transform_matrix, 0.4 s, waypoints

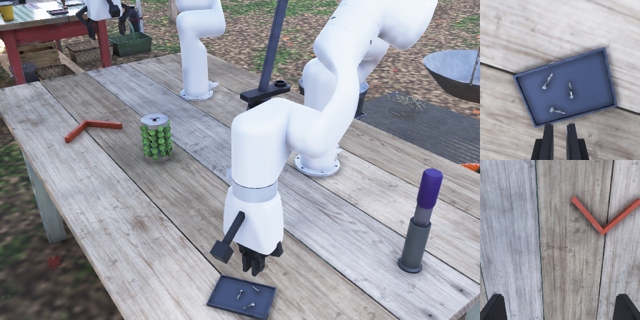R 381 -310 291, 0 0 -100, 100 0 0, 89. L 490 595 82, 2 2 -100, 32 -95 -1, 12. Camera 860 1068 644, -50 -70 -51, -81 59 0
right matrix: 0.003 1.000 -0.005 0.381 1.000 -0.003 0.001 -0.310 0.001 -0.005 -1.000 0.291; gripper: 0.089
left matrix: 0.948 0.319 0.017 0.490 0.319 -0.948 0.021 0.595 0.023 -0.015 -1.000 0.082; gripper: 0.012

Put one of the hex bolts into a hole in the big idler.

left matrix: 0.720 0.694 0.033 0.490 0.691 -0.720 0.062 0.603 0.067 -0.022 -0.998 0.078
